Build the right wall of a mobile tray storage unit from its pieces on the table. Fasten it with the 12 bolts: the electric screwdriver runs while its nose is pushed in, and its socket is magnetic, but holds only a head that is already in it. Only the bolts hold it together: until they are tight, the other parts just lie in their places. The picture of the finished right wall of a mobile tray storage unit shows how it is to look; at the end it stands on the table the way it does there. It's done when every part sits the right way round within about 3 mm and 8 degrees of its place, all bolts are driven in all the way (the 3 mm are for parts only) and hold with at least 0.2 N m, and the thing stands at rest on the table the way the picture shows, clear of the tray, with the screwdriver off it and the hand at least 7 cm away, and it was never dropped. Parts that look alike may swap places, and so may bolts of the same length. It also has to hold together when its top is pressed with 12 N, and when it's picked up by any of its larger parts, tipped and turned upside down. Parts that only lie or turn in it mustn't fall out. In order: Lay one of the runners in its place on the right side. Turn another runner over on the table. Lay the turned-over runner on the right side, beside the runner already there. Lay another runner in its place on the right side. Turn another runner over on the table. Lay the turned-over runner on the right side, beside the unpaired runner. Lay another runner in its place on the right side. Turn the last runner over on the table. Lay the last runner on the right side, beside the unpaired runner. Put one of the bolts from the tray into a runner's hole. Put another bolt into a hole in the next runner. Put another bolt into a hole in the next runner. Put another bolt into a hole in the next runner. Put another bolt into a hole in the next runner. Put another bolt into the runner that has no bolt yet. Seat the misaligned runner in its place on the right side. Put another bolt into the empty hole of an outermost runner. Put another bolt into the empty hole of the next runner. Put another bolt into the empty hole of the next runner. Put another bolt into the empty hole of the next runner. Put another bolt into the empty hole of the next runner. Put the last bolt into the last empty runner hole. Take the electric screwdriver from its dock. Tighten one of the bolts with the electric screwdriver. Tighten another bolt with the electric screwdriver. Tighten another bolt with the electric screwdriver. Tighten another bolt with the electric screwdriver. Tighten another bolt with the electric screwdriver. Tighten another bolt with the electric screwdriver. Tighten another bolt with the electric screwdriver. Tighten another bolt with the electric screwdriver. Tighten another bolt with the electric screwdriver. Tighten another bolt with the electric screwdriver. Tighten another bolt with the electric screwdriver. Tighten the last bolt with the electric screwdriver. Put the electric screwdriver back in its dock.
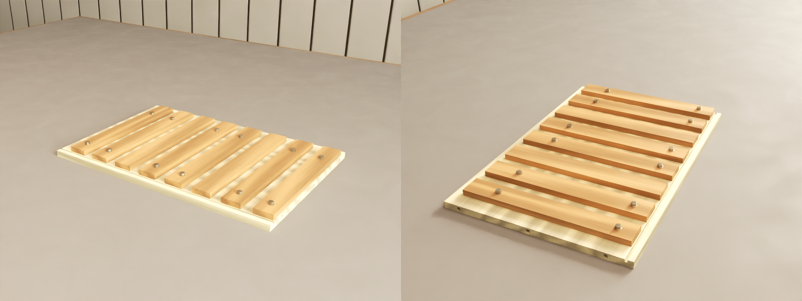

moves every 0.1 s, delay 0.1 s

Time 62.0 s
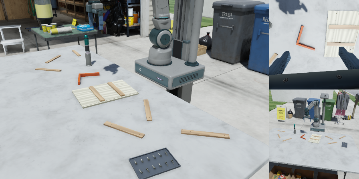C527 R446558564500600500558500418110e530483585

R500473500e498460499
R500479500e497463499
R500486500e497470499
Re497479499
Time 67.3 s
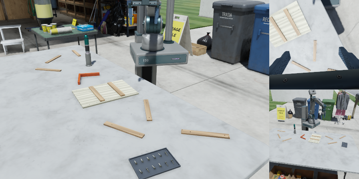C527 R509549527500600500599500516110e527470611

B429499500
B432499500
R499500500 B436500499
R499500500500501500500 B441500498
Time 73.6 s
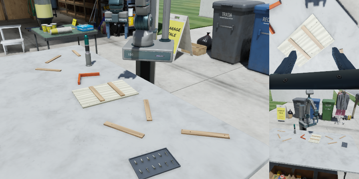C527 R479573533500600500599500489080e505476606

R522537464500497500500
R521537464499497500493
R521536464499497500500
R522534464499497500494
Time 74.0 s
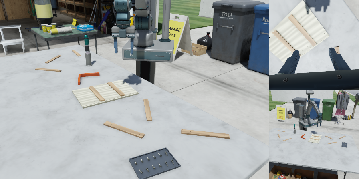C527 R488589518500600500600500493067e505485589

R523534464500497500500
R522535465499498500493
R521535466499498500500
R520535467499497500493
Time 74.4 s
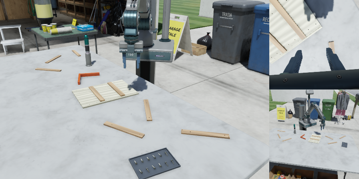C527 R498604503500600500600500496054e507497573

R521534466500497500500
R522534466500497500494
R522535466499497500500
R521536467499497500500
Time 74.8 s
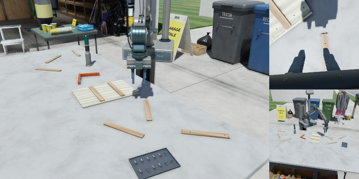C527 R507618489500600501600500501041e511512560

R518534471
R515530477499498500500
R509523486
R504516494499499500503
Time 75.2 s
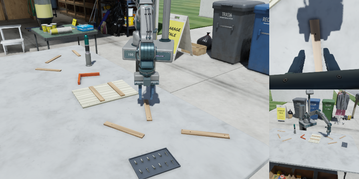C527 R514632478500600500600500504041e514527552

R500509499
R500503500
hold
R500500500500500500503
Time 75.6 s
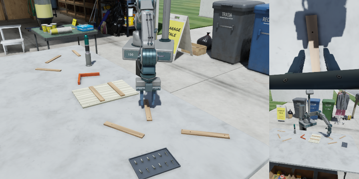C527 R515635477500600500600500504041e514529551

R500500500500500500503
R499500500500500500496
hold
hold
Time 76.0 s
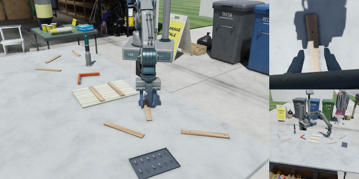C527 R515635477500600500600500504040e514529551

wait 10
R500500500500500500503
R500504500
R500511500500501499492
R499514499
R499511499
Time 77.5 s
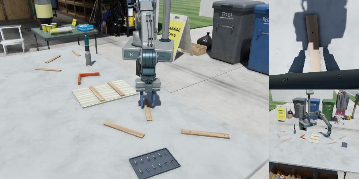C527 R515638477501600500600499504040e514531550

R500506500
hold
hold
R499500500500500500468
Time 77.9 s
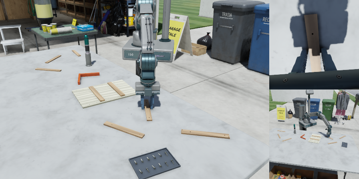C527 R515641477501600500600499504032e514532550

hold
hold
R500500500
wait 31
R499493500
R497482501500499500500
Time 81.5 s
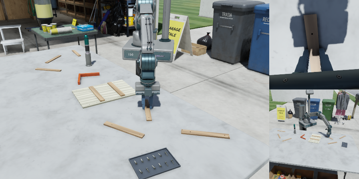C527 R515640477501600500600499504022e514532550

R489472503500498500500
R478468507501497500500
R465476511501495500500
R456489515500493500500
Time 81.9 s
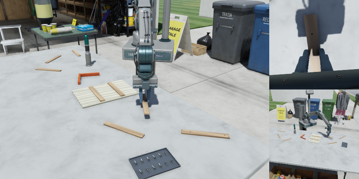C527 R508629479501600500600499507022e509523554

R452499518500492500500
R451501518500492500500
R451500518500492500500
R450500517500492500500
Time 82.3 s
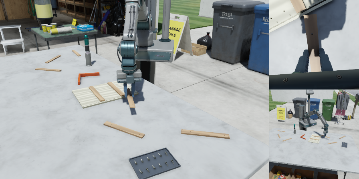C527 R488628486501600500598499518022e496519558

R451499516500492500500
R451500515500493500500
R450499516500493501500
R449500517500492501500
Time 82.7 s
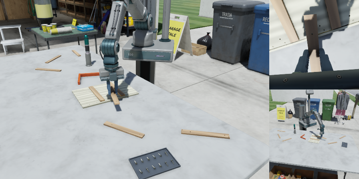C527 R467628492501600500596499529022e484518562

R450500518500492500500
R451501518500492500500
R451501517500492500500
R450501516500492500500
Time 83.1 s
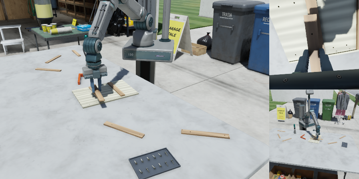C527 R447628500501600500591499540022e472519567

R456507513500494500500
R469517510500496500500
R483520505500497501500
R493516502
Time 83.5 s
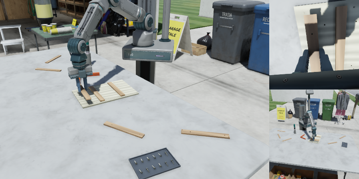C527 R431633504501600500588499548022e464525569

R498509501
hold
hold
hold
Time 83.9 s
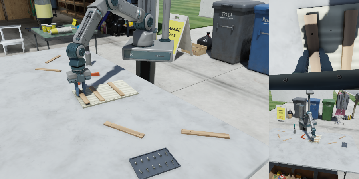C527 R430636505500600500587500548022e464527569

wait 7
R500502501
R501505503
R501507503
R501506501
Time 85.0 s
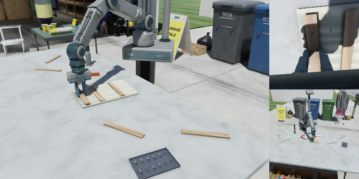C527 R430638505500600500587500548022e463527569

R500504500
hold
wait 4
R500501501
R500499501500500500515
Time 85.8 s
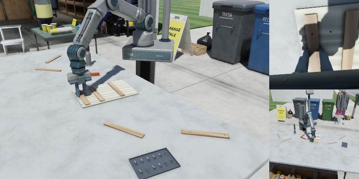C527 R430638505500600500588500548022e463527569

R500499501500500500505
hold
hold
hold
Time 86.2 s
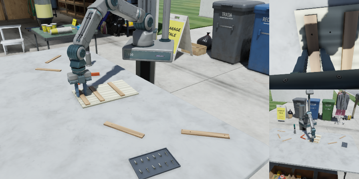C527 R430638506500600500588500548027e463527569

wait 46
R499493501501500500500
R498482504501499500500
R493475513503497501500
R486475526505493503505
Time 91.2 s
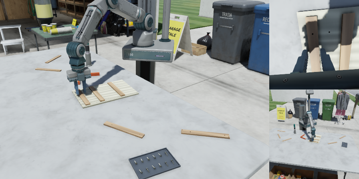C527 R429632508500600502587499550027e464523571

R478482535507491505500
R473491541508489505500
R471498544509489506500
R472500545509489507500
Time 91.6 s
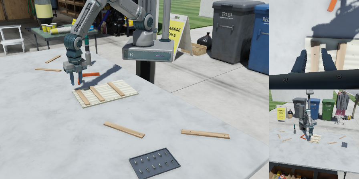C527 R418628524491599512578499562032e463516576

R473499545508488507500
R473499546508488507500
R472498546508489508500
R474498543507489508505
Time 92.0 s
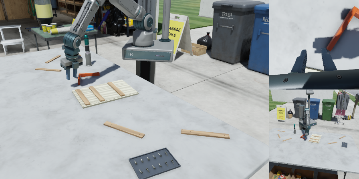C527 R406627543478595520567499574032e463511580

R474498542506489508500
R472499544507488508500
R472499544506488509500
R472499544506489509500
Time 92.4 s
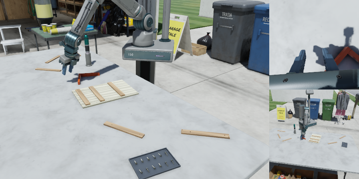C527 R395627561463590524553500585037e463508583

R473499544505489509500
R473499544505489510500
R473499544504489510504
R474500544504488510500
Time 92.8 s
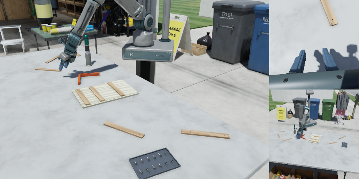C527 R383626580448582522539500592042e466508581

R475502544504489509500
R477502540503490509500e530561440
R479504533502491509500e523572446
R483512523502492508500
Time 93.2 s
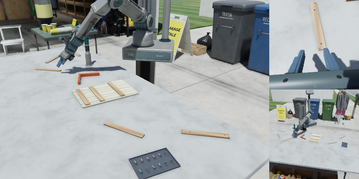C527 R374628596435575517525500597041e475528561

R489518515501495506503
R495518507
R498511503500499501496
hold
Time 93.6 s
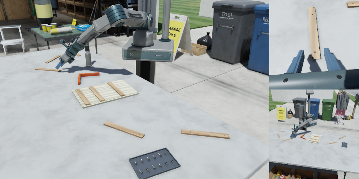C527 R371634601431571514520500598040e476545555

hold
hold
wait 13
R500501500
R501505500
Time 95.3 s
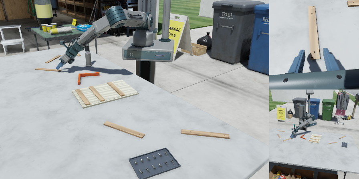C527 R371635601431571514520500598040e476546555

R501510500
R500511500501500501500
R499509500
R500504500500500500500
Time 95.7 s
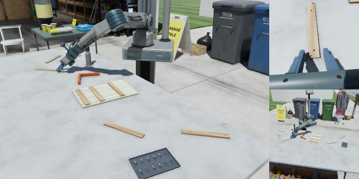C527 R371639601431570515520499598040e476551554

hold
R500500501
R500500500500500500495
R500500500
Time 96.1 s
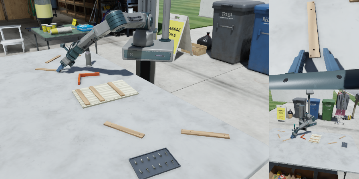C527 R371639601431571514520500598035e476551554

R500500500500500500495
hold
R500500500500500500495
hold
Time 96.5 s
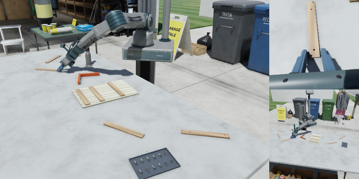C527 R371639601431571514520500598025e476551554

R500500500500500500495
hold
R500500500500500500495
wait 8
R500494500499503497500
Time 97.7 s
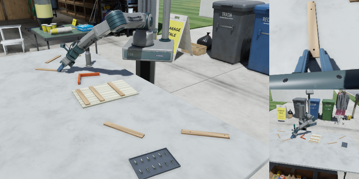C527 R371639601431571514520500598023e476551554

R499484501498507492500
R499479502498508490500
R498480501498506491500
R500488500498505492500
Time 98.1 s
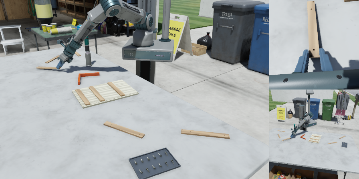C527 R371633601441579519529499596023e465524569

R498485498497505494500
R497482498497505495500
R497480498498504495500
R500484499498504494500
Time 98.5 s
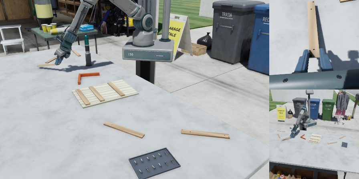C527 R370626601449583520536499593023e452506598

R498481498496508490500
R495473499493513485500
R493467499489516481500
R493468496487517480500
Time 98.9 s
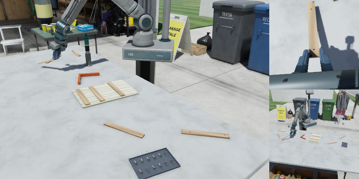C527 R368615600469593519550499586023e446502620

R493471493486518480500
R492475493485518481500
R491477493484517482500
R490477493483517483500
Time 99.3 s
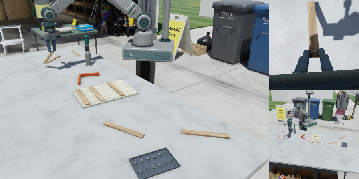C527 R365603598498600503570499571023e438508631

R489479492482517485500
R488482492482518486500
R488484491481518487500
R487486491480517488500
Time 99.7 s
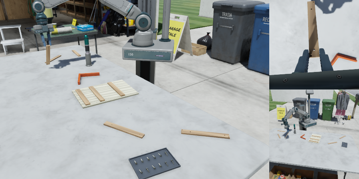C527 R360594594516595475586499552023e432518638

R486489491479517490500
R485492491479517491500
R484495489478518493500
R483499488478518494500
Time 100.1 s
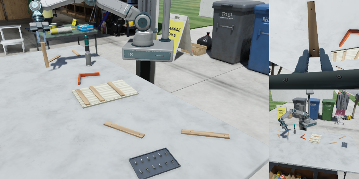C527 R353591590518581444596499529023e427527646

R483506488478517495500
R483514488477517497500
R485518495479516498500
R489519507484513499500
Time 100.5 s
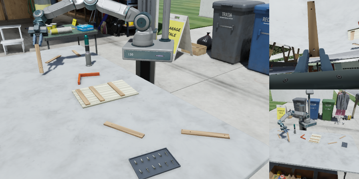C527 R346595586505558418600499506023e425535657

R494518518490508500500
R498516526
R500515532501501501500
R501517535506500500500
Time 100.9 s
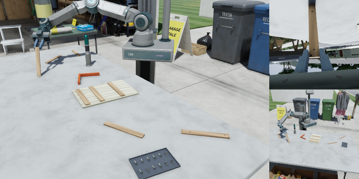C527 R345601596499550413600499498023e426540666

R502521537513500500500
R502523539520500499500
R502525537525499499500
R501525534528499499500
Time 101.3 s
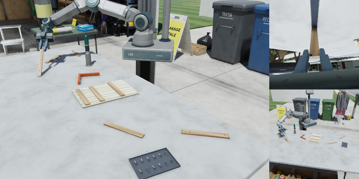C527 R345610612499569428600499498023e427537666

R501526531529500499500
R501527528530500500500
R500528524530500500500
R500529521530500499500
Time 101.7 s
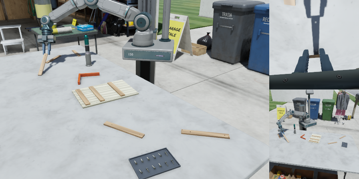C527 R345621624500592461600499498023e426532655

R500527516527500499500
R501525512522500500500
R501521508516500500500
R501517505511500500500
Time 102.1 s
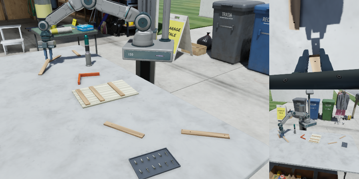C527 R346632629501600492600499497023e424534642

R501515503507500500500
R501514502505500500500
R501514502
R501513501502499500515
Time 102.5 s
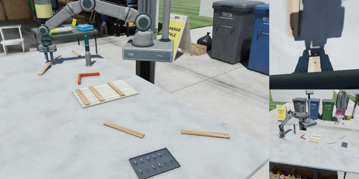C527 R346638631501600499600499497023e423537639

R501510501501500500513
R500504500500500500500
hold
hold
